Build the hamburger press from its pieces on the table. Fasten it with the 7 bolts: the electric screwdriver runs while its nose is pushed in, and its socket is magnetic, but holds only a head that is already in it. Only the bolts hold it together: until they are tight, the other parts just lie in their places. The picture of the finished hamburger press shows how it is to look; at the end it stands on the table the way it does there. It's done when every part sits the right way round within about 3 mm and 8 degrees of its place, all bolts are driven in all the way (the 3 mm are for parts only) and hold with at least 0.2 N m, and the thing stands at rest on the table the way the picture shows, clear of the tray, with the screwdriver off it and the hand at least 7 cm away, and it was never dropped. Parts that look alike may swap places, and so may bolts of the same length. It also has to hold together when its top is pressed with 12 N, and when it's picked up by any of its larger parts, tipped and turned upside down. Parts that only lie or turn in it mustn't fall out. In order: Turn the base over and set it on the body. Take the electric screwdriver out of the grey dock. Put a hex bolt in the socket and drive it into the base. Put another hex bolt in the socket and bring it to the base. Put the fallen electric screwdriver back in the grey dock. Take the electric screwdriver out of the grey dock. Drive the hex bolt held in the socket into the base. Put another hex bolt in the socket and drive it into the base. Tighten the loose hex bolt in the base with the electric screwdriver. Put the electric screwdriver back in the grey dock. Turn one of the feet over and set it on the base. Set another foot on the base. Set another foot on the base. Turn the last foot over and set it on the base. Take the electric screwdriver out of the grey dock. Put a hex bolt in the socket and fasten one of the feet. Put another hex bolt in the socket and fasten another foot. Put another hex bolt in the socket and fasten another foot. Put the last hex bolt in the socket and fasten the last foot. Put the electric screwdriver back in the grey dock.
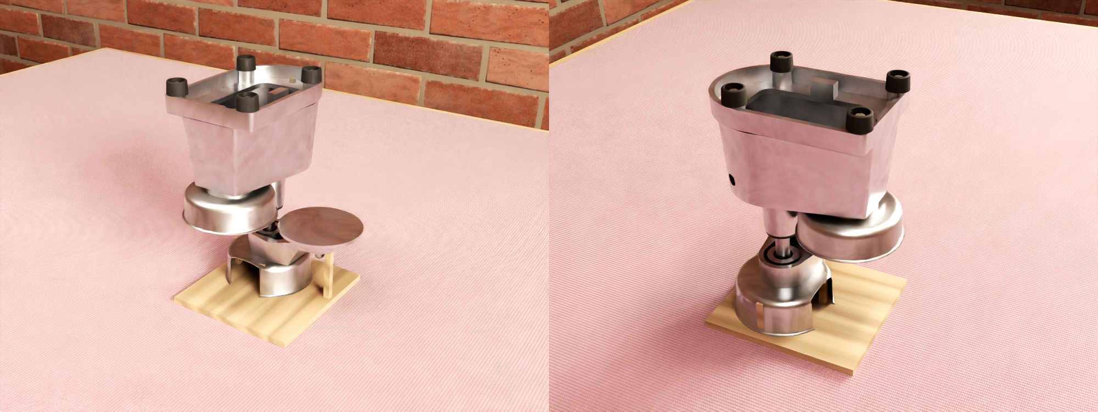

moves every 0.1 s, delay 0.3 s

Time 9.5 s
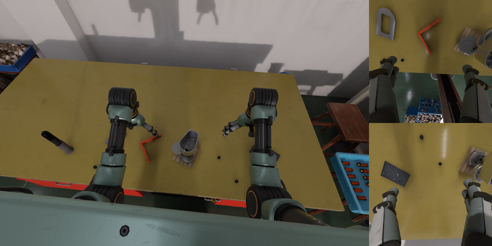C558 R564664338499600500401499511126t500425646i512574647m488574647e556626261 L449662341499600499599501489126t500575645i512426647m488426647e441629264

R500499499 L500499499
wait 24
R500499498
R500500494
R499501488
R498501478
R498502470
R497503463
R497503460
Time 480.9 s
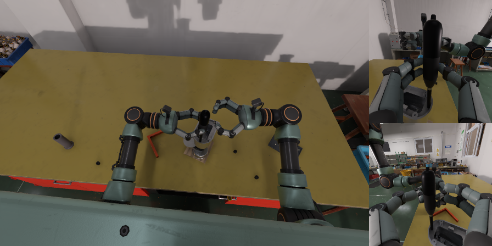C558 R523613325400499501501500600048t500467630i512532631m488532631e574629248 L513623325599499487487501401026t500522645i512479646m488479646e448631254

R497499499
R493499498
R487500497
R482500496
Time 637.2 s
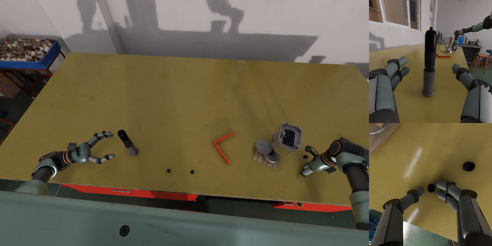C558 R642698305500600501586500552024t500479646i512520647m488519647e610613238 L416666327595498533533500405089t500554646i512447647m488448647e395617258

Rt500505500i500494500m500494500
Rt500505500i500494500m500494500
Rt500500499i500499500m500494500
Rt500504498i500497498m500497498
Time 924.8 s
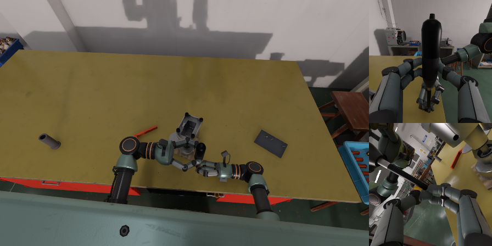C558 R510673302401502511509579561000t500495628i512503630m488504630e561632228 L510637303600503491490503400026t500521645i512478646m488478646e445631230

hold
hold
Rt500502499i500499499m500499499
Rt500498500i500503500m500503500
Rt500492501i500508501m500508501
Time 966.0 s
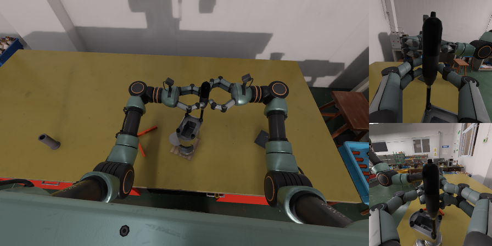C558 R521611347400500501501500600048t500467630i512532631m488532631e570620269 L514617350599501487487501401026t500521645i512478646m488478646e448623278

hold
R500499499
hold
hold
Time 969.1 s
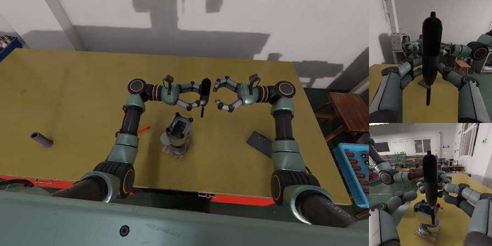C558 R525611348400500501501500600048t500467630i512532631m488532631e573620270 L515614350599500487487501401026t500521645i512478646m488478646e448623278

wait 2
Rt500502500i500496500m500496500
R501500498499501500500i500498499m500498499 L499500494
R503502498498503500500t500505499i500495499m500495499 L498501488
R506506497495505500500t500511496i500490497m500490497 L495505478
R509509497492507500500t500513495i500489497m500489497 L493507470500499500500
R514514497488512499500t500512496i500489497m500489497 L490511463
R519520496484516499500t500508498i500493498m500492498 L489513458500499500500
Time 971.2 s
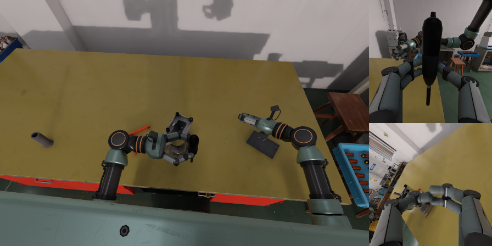C558 R560647349441543568571568517000t500492626i512508628m488508628e591625229 L503629305600501491491501400026t500521645i512478646m488478646e437631232

R531535499471529498500
R531534500471529499500
R531533501472528499500
R532533500472528498500 L499499499
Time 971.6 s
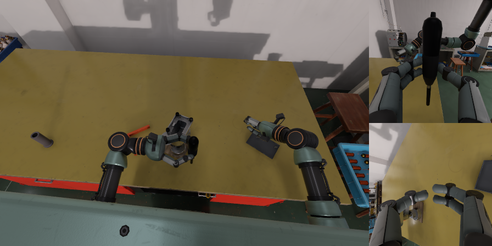C558 R573663348469571564568564463008t500487629i512512630m488512631e587627232 L503629305600501491490501400026t500521645i512478646m488478646e437631231

R531532500472527498500
R531533500472528498500
R529530500475525498500
R525525500479521499500
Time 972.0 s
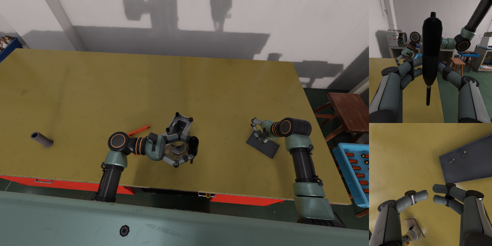C558 R588678348490592539544539419008t500487629i512512630m488512631e583626248 L503629305600501490490501400026t500521645i512478646m488478646e437631231

R518518500484516499500
R511511500489511499500
R505505499
hold
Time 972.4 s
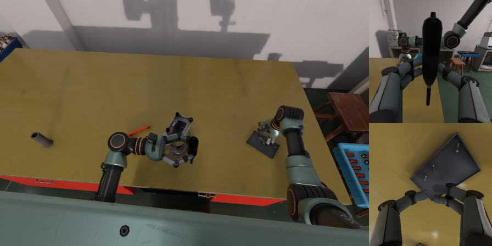C558 R600691348499600507513507401008t500487629i512512630m488512631e582619267 L503629304600501491491501400026t500521645i512478646m488478646e437631231

R499499498500500499500
hold
hold
hold
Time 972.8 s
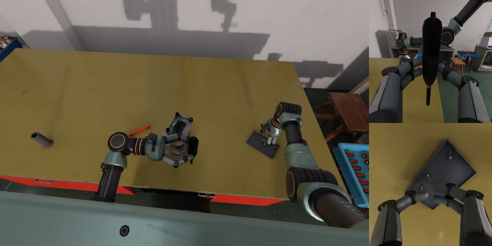C558 R602693347500600500506500400008t500487629i512512630m488512631e582617271 L503629304600501490490501400026t500521645i512478646m488478646e437631231

hold
hold
hold
hold
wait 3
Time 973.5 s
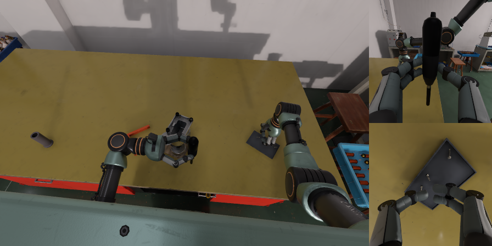C558 R602693347500600500506500400008t500487629i512512630m488512631e582617271 L503629304600501490490501400026t500521645i512478646m488478646e437631231

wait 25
R500499499
R501501500500501500500
R502504500500503500500
R503509500500505500500
R503514500500506500500
R503514501500505500500
R502512501501503500500
R501508500
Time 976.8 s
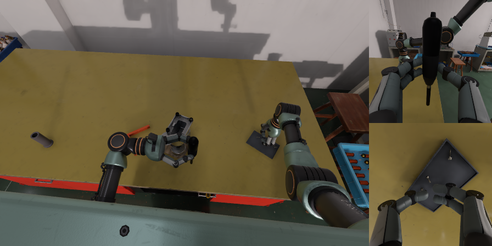C558 R603698348500600500500500400008t500487629i512512630m488512631e582615274 L503629304600501490490501400026t500521645i512478646m488478646e437631231

R500505499
R500501499500500500500
hold
hold
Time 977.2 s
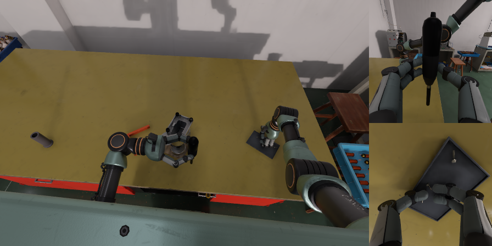C558 R604702348500600500497500400008t500487629i512512630m488512631e582613276 L503629304600501490490501400026t500521645i512478646m488478646e436631231

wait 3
R499499499
R499500499
hold
Rt500506500i500495500m500495500
hold
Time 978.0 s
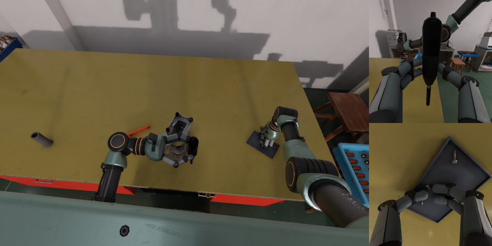C558 R604702349500600500497500400008t500487629i512512630m488512630e582613277 L503629304600501490490501400026t500521645i512478646m488478646e437631231

Rm500495500
Rt500504500i500495500m500495500
Rt500500499i500499500m500499500
Rt500502498i500498499m500498499
R500500498t500502498i500498499m500498499
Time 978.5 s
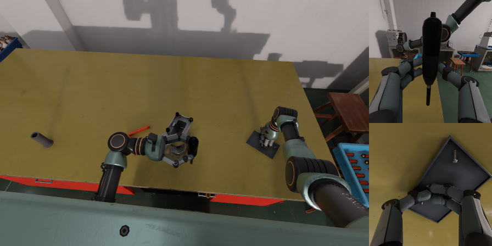C558 R604702349500600500497500400000t500493629i512507630m488507630e582612277 L503629304600501490490501400026t500521645i512478646m488478646e437631231

Rt500503499
R500499499t500502500
hold
hold
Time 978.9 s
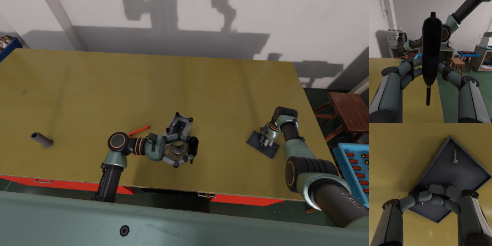C558 R604702348500600500497500400000t500494628i512505629m488505630e582613277 L503629304600501490490501400026t500521645i512478646m488478646e437631231

hold
R500500499
hold
hold
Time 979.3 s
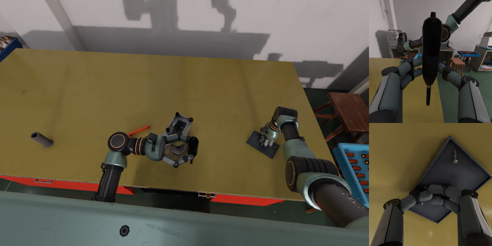C558 R604702349500600500497500400000t500495628i512505630m488505630e582612277 L503629304600501490490501400026t500521645i512478646m488478646e437631231

hold
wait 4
R499499498
R499497498
R500494498
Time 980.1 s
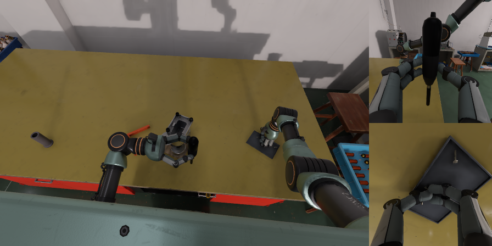C558 R604702349500600500497500400000t500495628i512505630m488505630e582612277 L503629304600501490490501400026t500521645i512478646m488478646e437631231

R500489499
R500487499
R500488499
R500491499
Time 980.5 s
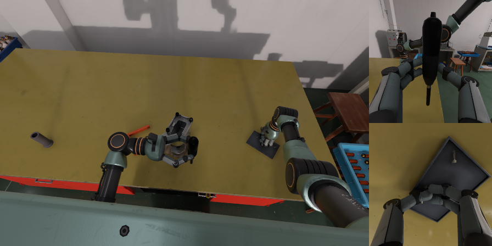C558 R604700348500600500498500400000t500495629i512505630m488505630e582613275 L503629304600501490490501400026t500521645i512478646m488478646e436631231

R499495499
hold
hold
hold
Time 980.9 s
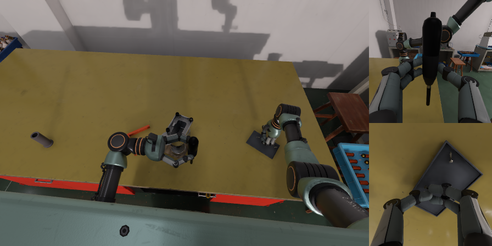C558 R604697348500600500497500400000t500495629i512505630m488505630e582614274 L503629304600501490490501400026t500521645i512478646m488478646e436631231

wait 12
B500503500
B500515500
B500529500
B499538500
B499535500
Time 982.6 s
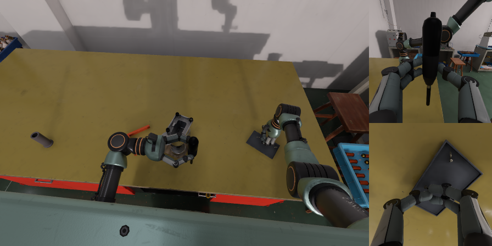C558 R604697348499600500497500400000t500495629i512505630m488505630e580614274 L502629304600501490490501400026t500521645i512478646m488478646e435631231

B500521500
hold
hold
hold
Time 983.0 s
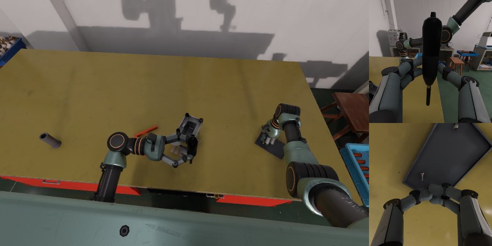C558 R605697348500600500498500400000t500495629i512505630m488505630e584615274 L503629304600501490490501400026t500521645i512478646m488478646e438631231

hold
hold
hold
hold
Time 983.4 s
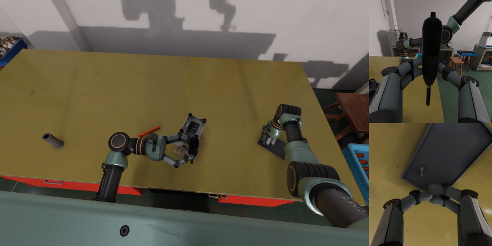C558 R603698348499600500497500400000t500495629i512505630m488505630e580614274 L502629304600502491490501400026t500521645i512478646m488478646e434631231

hold
hold
hold
hold
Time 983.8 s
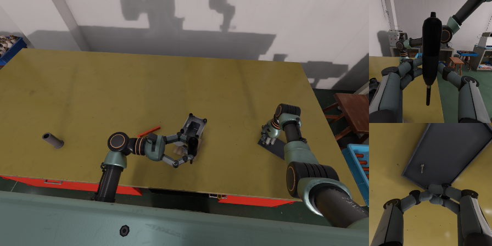C558 R604697348500600500498500400000t500495629i512505630m488505630e583614274 L503629304600501490490501400026t500521645i512478646m488478646e437631231

Lt500479491
R497498498501499500500
R493498496503498500500
R487497492506496500500
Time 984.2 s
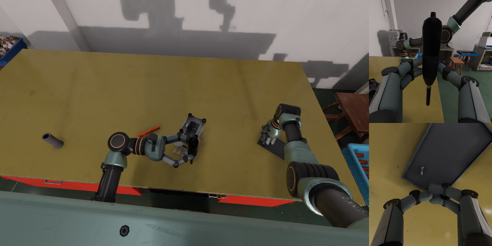C558 R604697348500600500497500400000t500495629i512505630m488505630e582614274 L503629304600501490490501400026t500521645i512478646m488478646e436631231

R479495488511492501500
R471493483514489501500
R463491479518487501500 L498498498
R458490477521485502500
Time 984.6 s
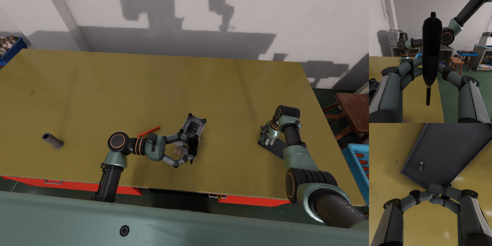C558 R600697347499600506502506400000t500495629i512505630m488505630e581621264 L503629304600501490490501400026t500521645i512478646m488478646e436631231

R455490475522484502500
R454490475522484502500
R454490475523483502500
R454489475523483502500m500498499
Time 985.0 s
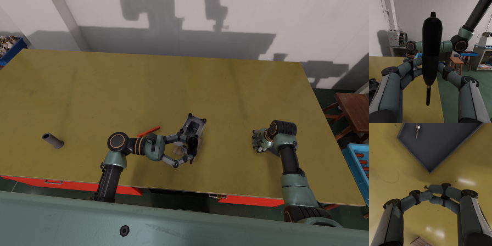C558 R585693340495595531520531407000t500495628i512505630m488505630e577630238 L502629304600501490490501400026t500521645i512478646m488478646e436631231

R455489475523483502500
R455490475523483502500
R456491475523483502500 L499499499
R456492475523484502500
